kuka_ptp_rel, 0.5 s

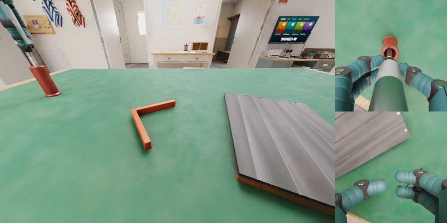R joints 98 110 -70 120 105 -84 84, 398 -399 163, 0 0 -100, 65 -76 0, 11, tips 0 -14 129, 12 13 131, -12 13 131. L joints 98 78 -60 69 -88 99 -125, 584 429 171, -1 0 -100, -77 -64 1, 19, tips 0 18 145, 12 -17 146, -12 -18 146. Torso joints 392. Base. Camera 186 -1 178, 84 -1 -54, -1 -100 0

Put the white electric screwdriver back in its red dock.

R: GRIP(10.7)
L: PTP_REL {A1 -3.94, A2 -0.16, A3 -0.40, A4 1.35, A5 -0.35, A6 -4.21, A7 0.37}
L: GRIP(4.0)
